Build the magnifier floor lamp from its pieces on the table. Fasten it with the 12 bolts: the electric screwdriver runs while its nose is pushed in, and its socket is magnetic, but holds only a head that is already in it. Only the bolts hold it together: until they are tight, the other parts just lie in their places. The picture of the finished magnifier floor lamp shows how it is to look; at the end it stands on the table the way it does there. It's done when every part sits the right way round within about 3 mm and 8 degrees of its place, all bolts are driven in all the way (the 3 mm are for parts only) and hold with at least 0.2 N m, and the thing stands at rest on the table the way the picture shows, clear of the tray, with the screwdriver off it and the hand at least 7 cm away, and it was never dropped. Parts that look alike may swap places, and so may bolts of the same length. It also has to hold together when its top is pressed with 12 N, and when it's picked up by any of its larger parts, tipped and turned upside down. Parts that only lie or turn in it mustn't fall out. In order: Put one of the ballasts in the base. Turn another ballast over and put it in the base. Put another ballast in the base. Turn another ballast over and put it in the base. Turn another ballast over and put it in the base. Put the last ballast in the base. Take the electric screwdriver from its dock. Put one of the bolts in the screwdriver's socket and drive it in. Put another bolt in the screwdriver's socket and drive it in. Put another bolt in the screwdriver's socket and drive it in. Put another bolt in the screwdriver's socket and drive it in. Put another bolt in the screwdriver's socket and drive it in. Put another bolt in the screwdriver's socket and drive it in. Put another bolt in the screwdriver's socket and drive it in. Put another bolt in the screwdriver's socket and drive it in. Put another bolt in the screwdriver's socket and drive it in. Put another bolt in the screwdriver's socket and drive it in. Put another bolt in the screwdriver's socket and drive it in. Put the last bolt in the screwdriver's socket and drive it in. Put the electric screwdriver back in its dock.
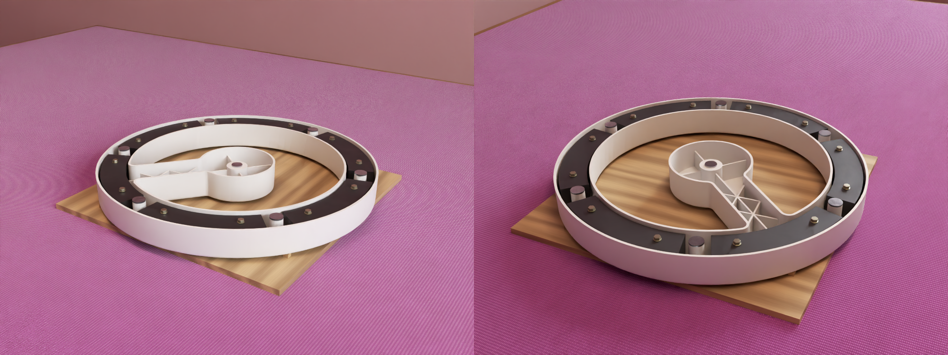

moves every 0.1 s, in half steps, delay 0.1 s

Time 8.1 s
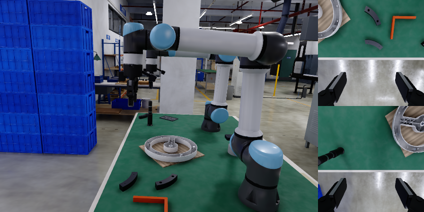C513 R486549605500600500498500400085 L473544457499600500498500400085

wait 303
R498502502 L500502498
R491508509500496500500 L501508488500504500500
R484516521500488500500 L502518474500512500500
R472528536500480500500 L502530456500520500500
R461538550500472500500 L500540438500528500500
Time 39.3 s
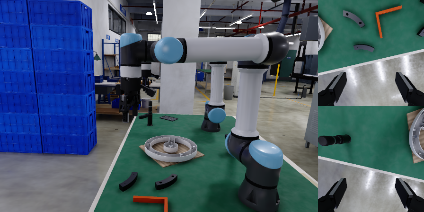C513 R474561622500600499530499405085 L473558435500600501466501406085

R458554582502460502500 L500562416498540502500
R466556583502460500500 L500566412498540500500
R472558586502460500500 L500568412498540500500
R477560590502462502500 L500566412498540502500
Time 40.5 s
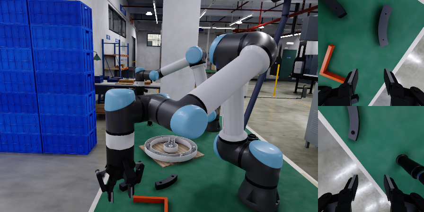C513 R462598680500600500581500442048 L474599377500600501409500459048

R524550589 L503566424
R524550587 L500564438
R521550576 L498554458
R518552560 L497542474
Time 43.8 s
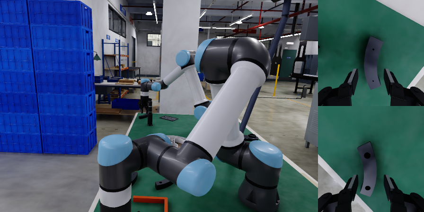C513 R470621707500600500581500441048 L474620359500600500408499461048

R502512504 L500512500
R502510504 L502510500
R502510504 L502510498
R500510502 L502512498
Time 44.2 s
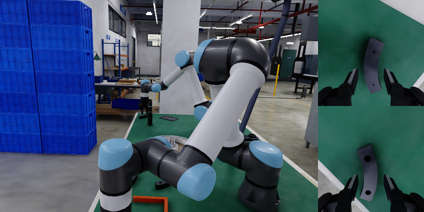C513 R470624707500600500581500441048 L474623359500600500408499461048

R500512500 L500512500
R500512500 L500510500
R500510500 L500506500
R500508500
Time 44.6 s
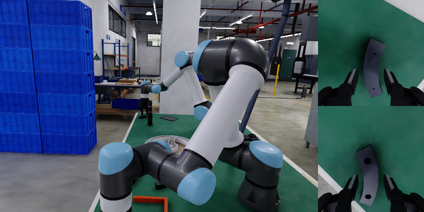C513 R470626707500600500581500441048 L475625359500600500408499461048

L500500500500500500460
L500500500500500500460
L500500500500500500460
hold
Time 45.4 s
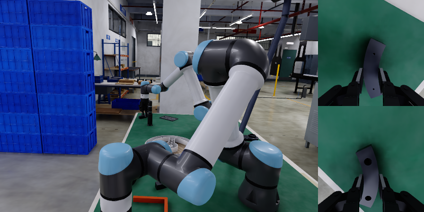C513 R470627707500600500581500441027 L474625359500600500408500461028

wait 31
R500494500 L500494500
R500484502 L502486500
R500464500496500498500 L500466498500504500500
R500442498488500497500 L500444500500510500500
R513434489478502494500 L503438514500518500500
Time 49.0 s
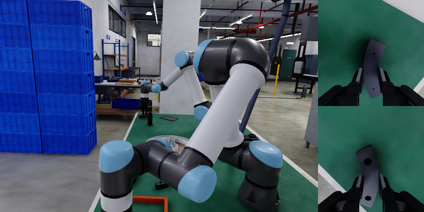C513 R470622707501600498581498441027 L475621359500600500407500463028

R530436477469504491500 L509444535500526500500
R550446463461504488500 L516462560500534500500
R565456452455504486500 L520476580500538500500
R574462439449504485500 L523486597500540500500
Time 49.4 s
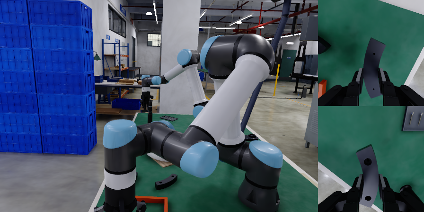C513 R478610701507596474579479442027 L477611368500600500401500483028

R579466429449506485500 L522490603500540500500
R581466427451506485500 L526492605500542500500
R579462427451504485500 L530494605500542500500
R574462423449504483500 L530494607502540500500
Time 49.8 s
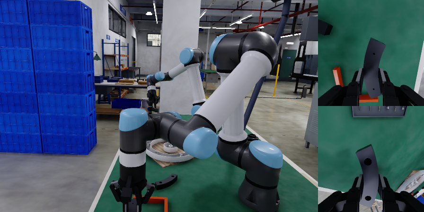C513 R495604686514580442573452452027 L483610391499600499401499515028

R566464416449504483500 L528494607502540498500
R557468413449504485500 L528494605500540498500
R551468412449504485500 L530494603502540500500
R545466410449504485500 L531494599502540500500
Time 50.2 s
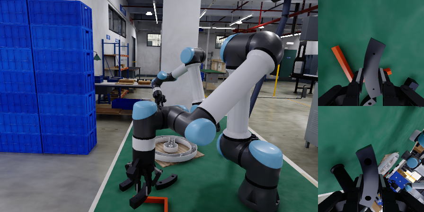C513 R508597668519553417566430471027 L490609414500600499410500544028

R539464403449504485500 L531496597502540500500
R534464399449504483500 L531498599502542500500
R526466398449504483500 L529500599502542500500
R518468397449504485500 L530498601500540500500
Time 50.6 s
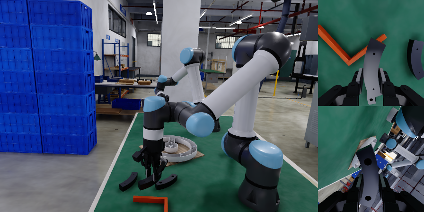C513 R516589647521518404557418497027 L496609436499600500428500570028

R514468397449504485500 L530494601502540500500
R511468403453506485500 L528494601502540500500
R509470408455506486500 L528496605502540498500
R505476428465504489500 L530494607502540500500
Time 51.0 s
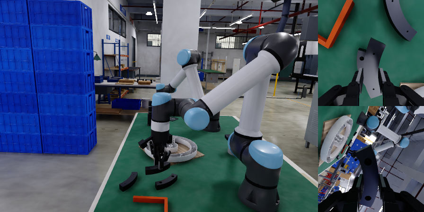C513 R519583625517482403549416524027 L503609458499600499452500588028

R503482448475502492500 L530494607502542500500
R502488474486502497500 L528494603502540500500
R501494488 L528494605502540498500
R500496498 L529496599502540498500
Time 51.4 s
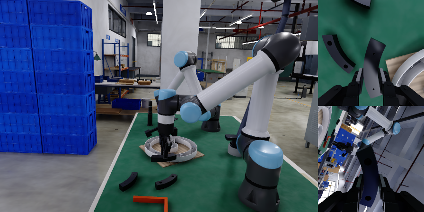C513 R520580616514467407546419536027 L510609481499600499481501598028

R502498500498500500500 L527500593502540500500
R502498500 L521510570502534500500
L513516551502528500500
L505516529504518498500
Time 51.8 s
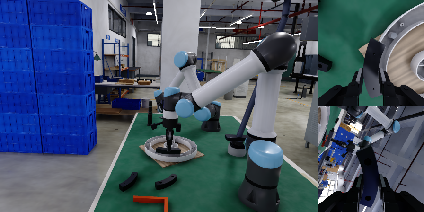C513 R520580616514466407546419536027 L515610499499600499509501600028

L501514512502508498500
hold
hold
hold
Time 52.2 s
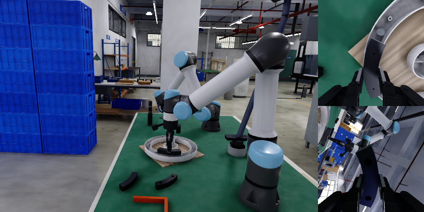C513 R520580616514466407546419536027 L516613501500600500515500599028

L500498498
hold
R500498500498500500500
hold
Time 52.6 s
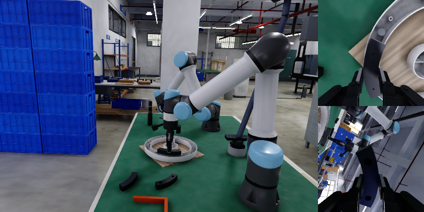C513 R520580616514466407545419536027 L516613501500600500515500599028

hold
hold
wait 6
L498498502500502502500
L498500504
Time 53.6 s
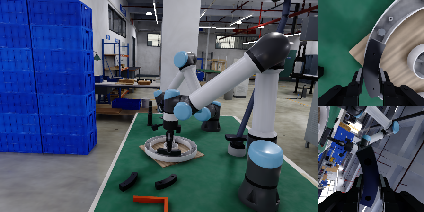C513 R520580616514466407545419537027 L515613501499600500516500599028

L498502504
L496502504
L498504502502500502500
L500506502
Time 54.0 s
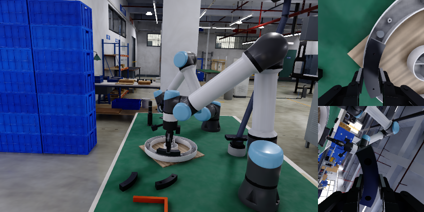C513 R520580616514466407545419537027 L515614502499600500516500599028

L500508500500500500500
L500508500
L500508500
L500508500
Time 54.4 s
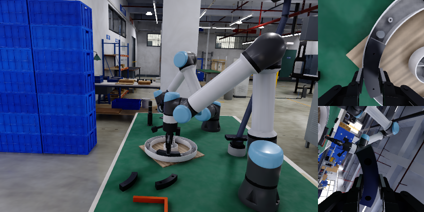C513 R520580616514466407545419537027 L515617502499600500516500599028

L500508500
L500508500
L500506500
L500502500
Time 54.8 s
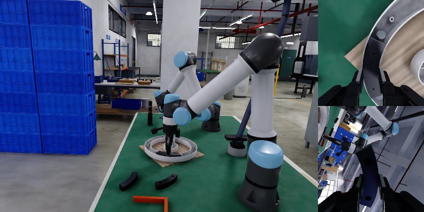C513 R520580616514466407545419537027 L515619502499600500516500599028

hold
L500498500
L500498500500500500514
L500500500500500500506
hold
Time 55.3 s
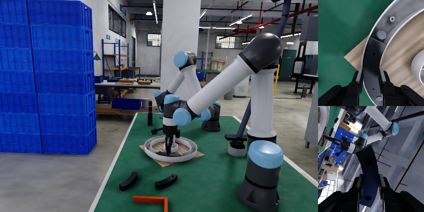C513 R520580616514466407545419537027 L515619502498600500516500599039

hold
hold
hold
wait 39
R500490498500498498500
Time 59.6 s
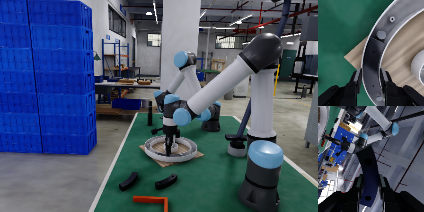C513 R520580616514466407545419537027 L515619502498600500516500599034

R502478496500494496500
R503456494503488494500
R501434494503482492500
R501412492505476488500
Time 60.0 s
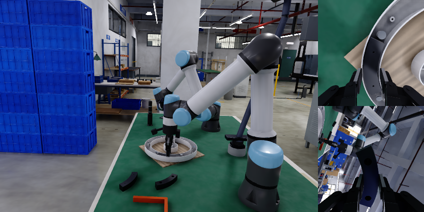C513 R520571615521468408539416538027 L515619502498600500516500599034

R501396494505474486500
R499390494506474484500
R497392492506472484500
R494400483506472484500
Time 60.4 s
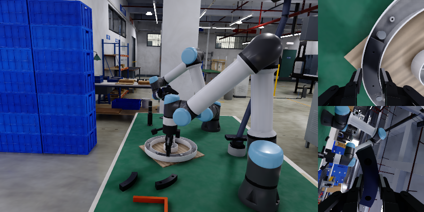C513 R519548614536471411522410538027 L515619502498600500516500599034

R490412475506472484500
R482432458504472482500
R476454441504472482500 L500496500
R465474424504472484500 L500486502506496503500
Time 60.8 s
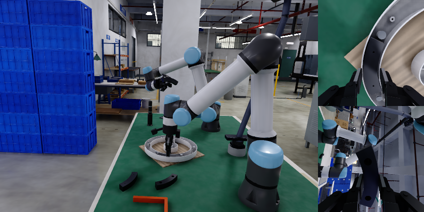C513 R516533605552471420503407536027 L515619502498600500516500599034

R454488409506472484500 L499474508514490505500
R451496405506474482500 L496458522525482508500
R453498409506474482500 L492442539535474511512
R456504411506476484500 L492436562545470514500
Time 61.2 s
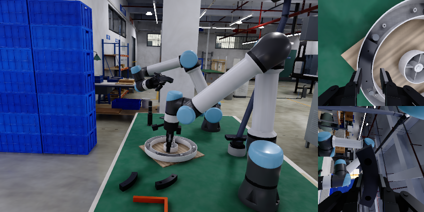C513 R506531586565469431485405529027 L514610507491598516504484599034

R458512414505480486500 L488432581551466517500
R465530426503486488500 L487432589552462519500
R473554445503492492500 L489434591552462519500
R483578464 L493434590554464519500
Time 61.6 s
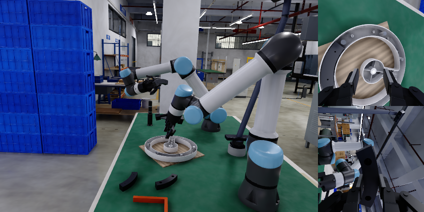C513 R498538570571466438475406523027 L512596525470584545483449584046

R490594481500500498500 L495434590556462519500
R495602487 L494434588554462519500
R497606490 L486432587554464519500
R497602490 L480442578550466519500
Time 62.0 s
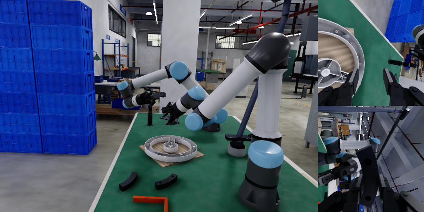C513 R497559566571465438474406523027 L510581544445557561473419552046

R497596492 L479460570545470516500
R499578492 L479478554535478513500
R499558494 L478494536525486510500
R500532496 L484502521513492507500
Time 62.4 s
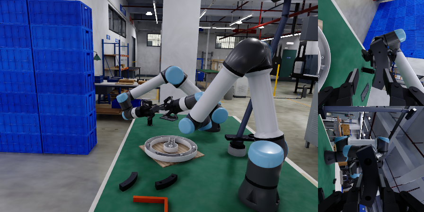C513 R496577565571466438474406523027 L506575555431536562474407525046

R500514500
L498502504
R500500500
hold
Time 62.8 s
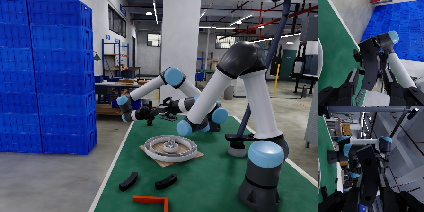C513 R496580565571466438475406522027 L505575557429534562475406523046

hold
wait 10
L498500500
L498500502
L496502504502498500500
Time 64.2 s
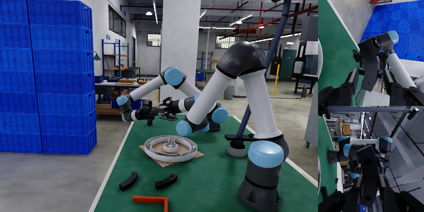C513 R496580564571466438475406522027 L505575557429534562475406522046

L493504505
L493504507
L493504507502500500500
L493504507
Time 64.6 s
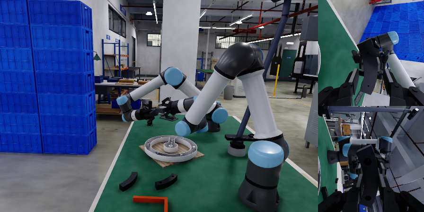C513 R496580564571466438475406522027 L503576558429533562475406521046

L493504507
L493502505
L496502504
hold
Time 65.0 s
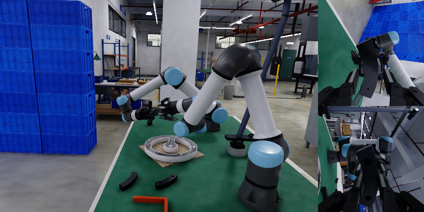C513 R496580564571466438475406522027 L502577559429533562475405521046

hold
L500500500500500500460
L498500500500500500460
L498500500500500500460
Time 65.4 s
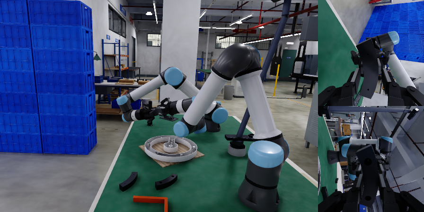C513 R496580565571466438475406522027 L502577559429533562475405521028

hold
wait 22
R502498500500500500521
hold
hold
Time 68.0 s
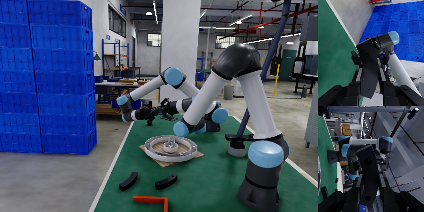C513 R496579565571466438475406522038 L502577559429533562474406521028

hold
R498502500 L502496500
hold
R498504502
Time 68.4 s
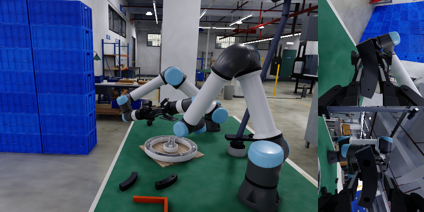C513 R496579565571466438475406522048 L502577559429533562474406521028

R491506509 L504496496498500500500
R482512518506502503500 L507498493496500496500
R473516526517506508500 L507508491489500487500
R469518529529510513500 L503520490482500478500
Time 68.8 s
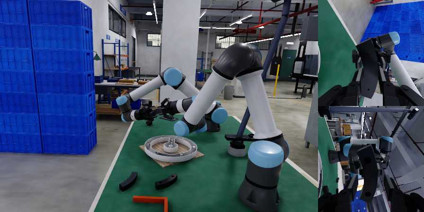C513 R494581567571468437475405521048 L502577559429535561473406522028

R473518528542514518500 L495532491475498469500
R477520526552516523503 L488542495467498463500
R479518528558518528503 L484548496464500458500
R479518528560520528495 L484548498464500458500
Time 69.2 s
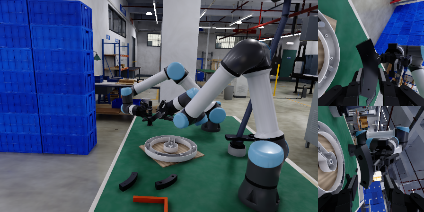C513 R488586573566501425490401490052 L501586557442564550451423541028

R479516526561520530500 L486546497466498459500
R482516524561520530500 L486544497464498458500
R481516526561520530500 L484544496466498459500
R481518528562520528500 L484548498466498459500
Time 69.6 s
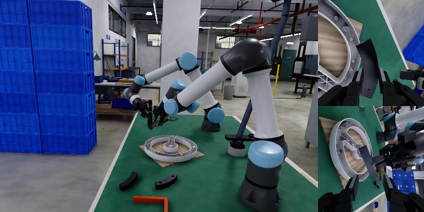C513 R483590579550545426504414449046 L497597557466590528431456557028

R481518530564520528500 L486552499468500461500
R481518530563520530500 L488552497471500465500
R481518530563518530500 L492544497477500472500
R479520530562518528500 L496532498484500482500
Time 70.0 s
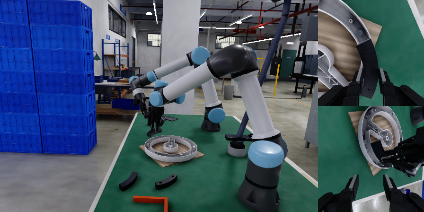C513 R479594586528582450508446416046 L494609557493600506423491563028

R479518530560520528500 L498518500493500491500
R481514528558518528500 L500508500
R486512523550514523500
R488510517538510518500
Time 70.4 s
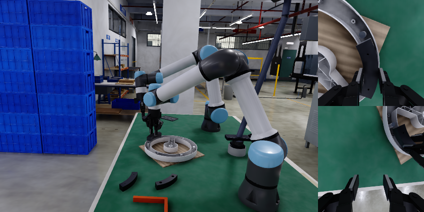C513 R474597592507599485501485401046 L494613557500600501422499563028

R493508511523506510500
R497504506514502505500
hold
hold
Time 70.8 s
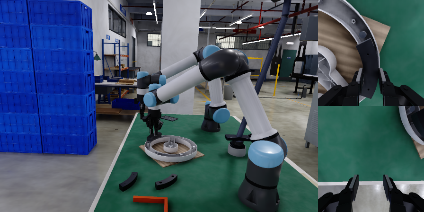C513 R473598595500600499498499400046 L494613556500600501422499563028

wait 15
L500498500
hold
L498500502498500500500
L498502502
